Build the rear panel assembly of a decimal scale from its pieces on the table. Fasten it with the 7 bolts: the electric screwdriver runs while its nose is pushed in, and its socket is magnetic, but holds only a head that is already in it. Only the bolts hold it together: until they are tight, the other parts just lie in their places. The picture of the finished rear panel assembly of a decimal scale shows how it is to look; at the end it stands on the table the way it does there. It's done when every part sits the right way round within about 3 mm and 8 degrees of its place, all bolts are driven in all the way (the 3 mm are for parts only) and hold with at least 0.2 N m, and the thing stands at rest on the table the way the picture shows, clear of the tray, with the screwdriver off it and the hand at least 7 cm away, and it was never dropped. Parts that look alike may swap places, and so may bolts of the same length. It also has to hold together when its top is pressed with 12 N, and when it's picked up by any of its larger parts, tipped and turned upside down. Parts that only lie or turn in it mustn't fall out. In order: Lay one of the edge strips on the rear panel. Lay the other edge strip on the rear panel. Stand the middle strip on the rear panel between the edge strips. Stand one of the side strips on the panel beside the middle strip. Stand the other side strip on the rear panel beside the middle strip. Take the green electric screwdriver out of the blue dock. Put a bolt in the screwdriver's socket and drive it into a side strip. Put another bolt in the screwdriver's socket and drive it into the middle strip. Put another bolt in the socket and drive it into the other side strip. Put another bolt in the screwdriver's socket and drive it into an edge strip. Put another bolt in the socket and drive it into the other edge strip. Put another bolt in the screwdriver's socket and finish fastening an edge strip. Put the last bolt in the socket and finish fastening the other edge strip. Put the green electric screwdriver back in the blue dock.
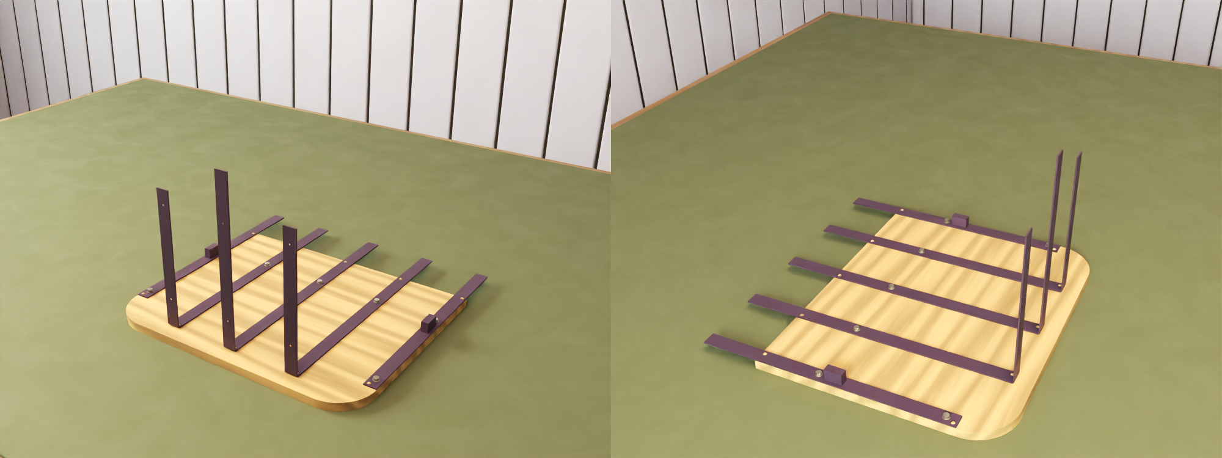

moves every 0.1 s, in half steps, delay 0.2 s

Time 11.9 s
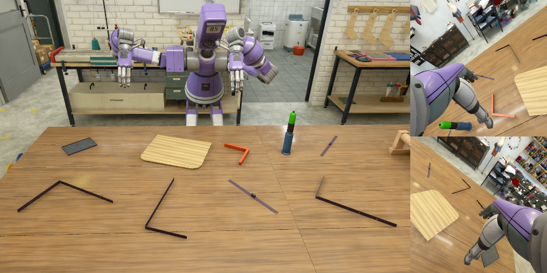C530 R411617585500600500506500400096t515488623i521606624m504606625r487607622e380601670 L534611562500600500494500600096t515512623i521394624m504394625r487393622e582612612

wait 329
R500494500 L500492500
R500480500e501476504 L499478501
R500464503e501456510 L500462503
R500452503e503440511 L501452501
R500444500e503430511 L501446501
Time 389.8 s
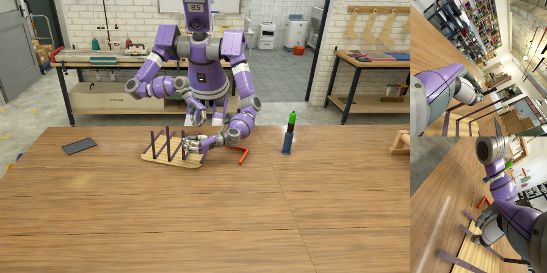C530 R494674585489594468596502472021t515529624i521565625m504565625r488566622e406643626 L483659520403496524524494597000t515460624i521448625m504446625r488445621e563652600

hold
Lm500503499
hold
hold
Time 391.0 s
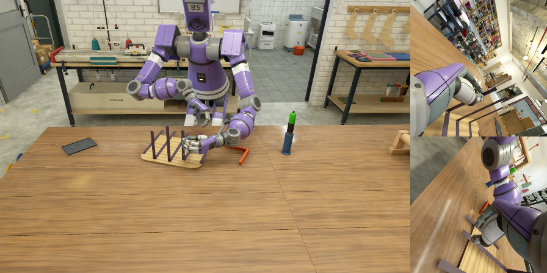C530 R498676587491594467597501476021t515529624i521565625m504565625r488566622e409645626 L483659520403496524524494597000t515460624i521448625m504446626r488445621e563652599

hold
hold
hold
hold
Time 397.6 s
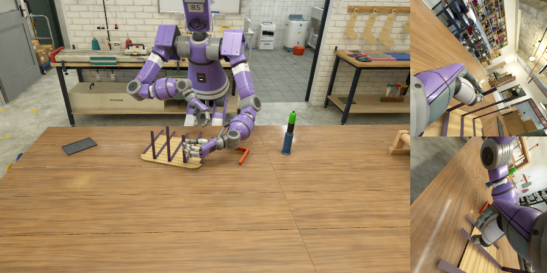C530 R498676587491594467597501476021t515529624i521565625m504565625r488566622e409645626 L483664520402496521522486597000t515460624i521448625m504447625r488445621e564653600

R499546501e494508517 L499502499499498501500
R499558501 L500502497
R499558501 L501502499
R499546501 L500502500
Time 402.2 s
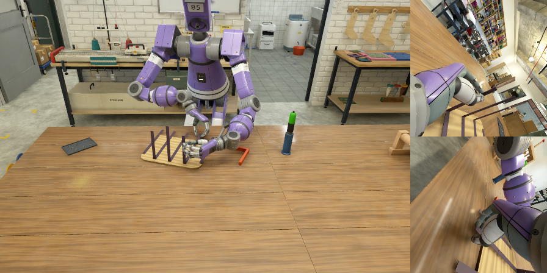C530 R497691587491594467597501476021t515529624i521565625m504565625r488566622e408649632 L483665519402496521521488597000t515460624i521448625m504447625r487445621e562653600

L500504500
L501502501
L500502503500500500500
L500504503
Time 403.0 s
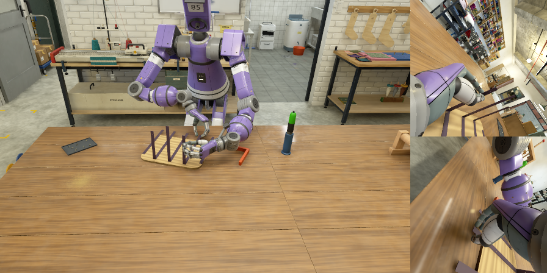C530 R497691587491594467597501476021t515529624i521565625m504565625r488566622e408649632 L484666520402494520520491597000t516460624i521448625m504447625r487445621e561654602

Lt501494498
L501500501
Lt500495498i499503499r501500500
hold
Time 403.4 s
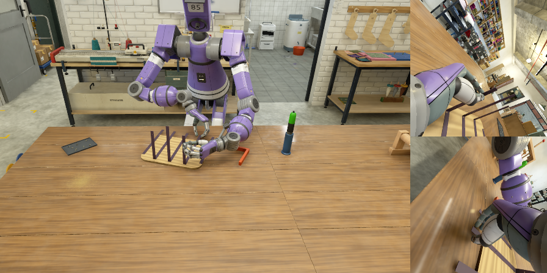C530 R497691587491594467597501476021t515529624i521565625m504565625r488566622e408649632 L484666521402494520521491597000t516458623i521448625m505448625r487445621e561655602

hold
L499502499r500499500
hold
hold
hold
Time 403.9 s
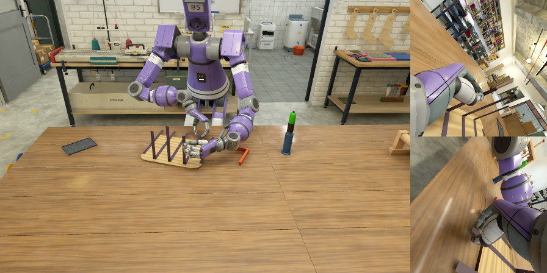C530 R497691587491594467597501476021t515529624i521565625m504565625r488566622e408649632 L484666521402494520521491597000t516457623i520449624m505449625r488445621e562655602

Lr500499500
hold
hold
hold
Lr500499500
hold
hold
hold
L500500500r500499500
hold
hold
Lt499497499
Lr500499500
hold
hold
hold
Lr500499500
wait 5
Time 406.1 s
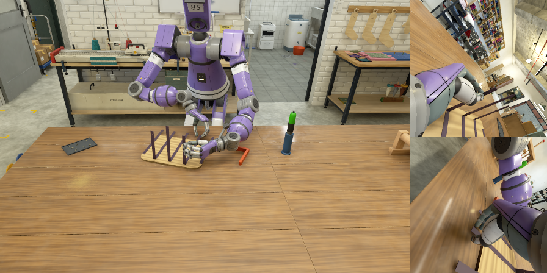C530 R497691587491594467597501476021t515529624i521565625m504565625r488566622e408649632 L484666521402494520520491597000t516457623i520450624m505449625r488440621e561655602

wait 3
R500500500499498499500 Li500501500
Lt500499500m500501500
Lt500501500i500499500m500499500
Lt500501500m500498500r500498500
Lt500502500i500498500m500497500r500497500
Lt500503500i500497500m500497500r500497500
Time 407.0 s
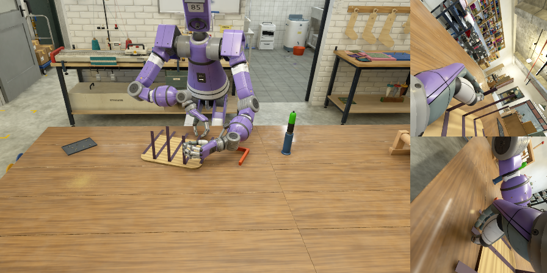C530 R497691587492594466597500477021t515529624i521565625m504565625r488566622e408649633 L484666521402494520520490597000t516458623i520449625m505448625r488440621e561655602

Lt500506500i500493500m500493500r500494500
Lt500513501i500487501m500487500r500489500
Lt499513501i500486501m500487500r500489501
Lr500494501
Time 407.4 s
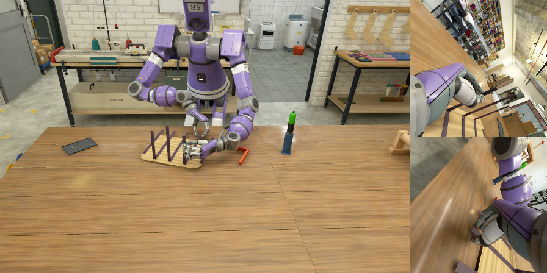C530 R497691587492594466597500477021t515529624i521565625m504565625r488566622e408649633 L484666521402494520520490597005t516463623i520443624m505442625r488434621e561655602

Lt500505500i501495500r499500500
Lr500503500
R500496500 L501500499r500504500
R500480500 L514498497499500499500
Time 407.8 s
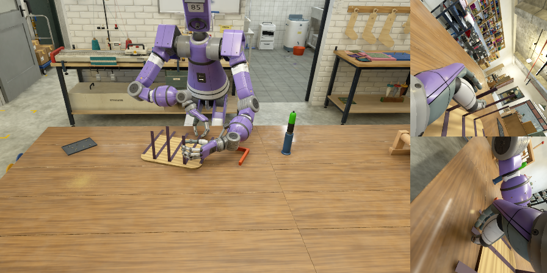C530 R497691587492594466597500477021t515529624i521565625m504565625r488566622e408649633 L484666521402494520520490597028t515475624i521431625m505431625r487427622e561655602

R500460500 L528496495
R501446501 L540496492e523490495
R501438501 L541496491
R500448500 L535496494
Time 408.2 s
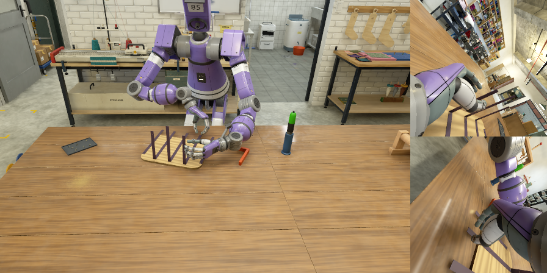C530 R497685587492594466597500477021t515529624i521565625m504565625r488566622e408648631 L488665520402495520520491597029t515475624i521431625m505431625r488430622e563654602

R499462499 L526498495
R500480500 L514500497
hold
hold
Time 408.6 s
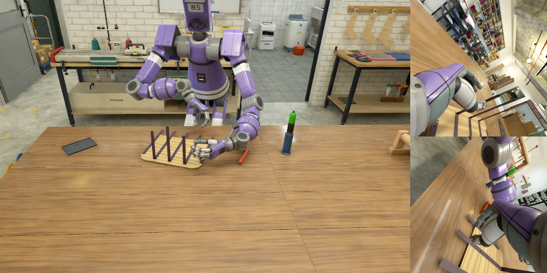C530 R497676587492594466597500477021t515529624i521565625m504565625r488566622e408645627 L494665518402495520520491597030t515475624i521431625m505431625r488430622e567652602

L500500500
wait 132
L500498500
L500484500
L500464500
L500440500
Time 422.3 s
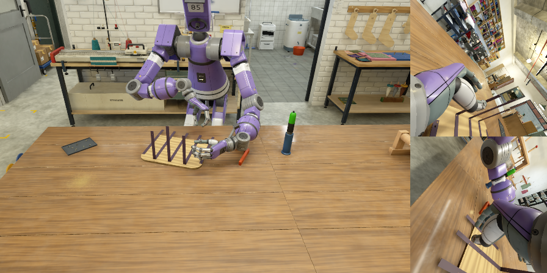C530 R497675587492594466597500477021t515529624i521565625m504565625r488566622e408645627 L495664518402495520520491597030t515475624i521431625m505431625r488430622e567652602

L500420500
L500404500e548464487
L501396501
L503396500
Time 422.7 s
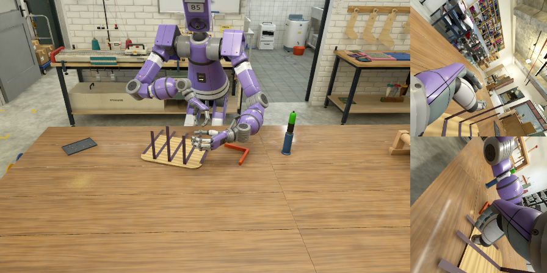C530 R497675587492594466597500477021t515529624i521565625m504565625r488566622e408645627 L494650518402495520520491597030t515475624i521431625m505431625r488430622e573649601

L501392499
L500394500
L500392500e534436475
L500402500
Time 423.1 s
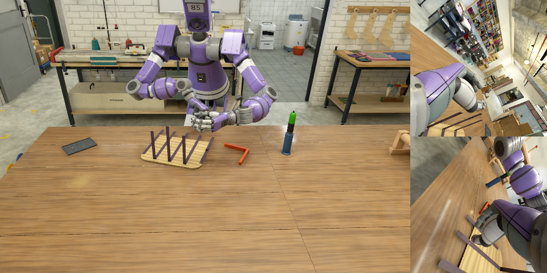C530 R497675587492594466597500477021t515529624i521565625m504565625r488566622e408645627 L495628518402495520520491598030t515475624i521431625m505431625r488430622e582639597

L500410500
L499434501
L500452500
L500470500
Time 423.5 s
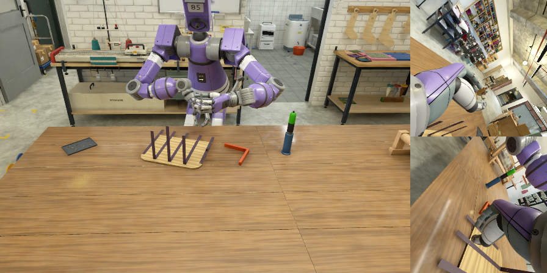C530 R497675587492594466597500477021t515529624i521565625m504565625r488566622e408645627 L495608518402495520520491598030t515475624i521431625m505431625r488430622e588627592

hold
hold
hold
hold
